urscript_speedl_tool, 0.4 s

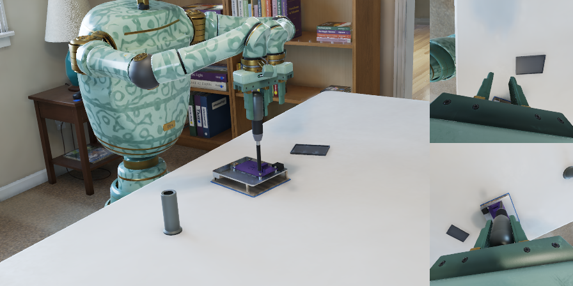R 74 488 1569, -1 100 1, -84 0 -54, 36. L 153 555 1917, 0 100 0, 79 0 -61, 34. Base. Camera 1476, -3 34 94, 100 8 0

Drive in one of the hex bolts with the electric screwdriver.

speedl(in_tool([-0.001, -0.003, 0.002, 0.00, 0.00, 0.00]), a=5) # right
rq_move(196) # right
speedl(in_tool([0.000, 0.000, 0.000, 0.00, 0.00, 0.00]), a=5) # left
rq_move(177) # left
set_base([0.000, 0.000, 0.000])
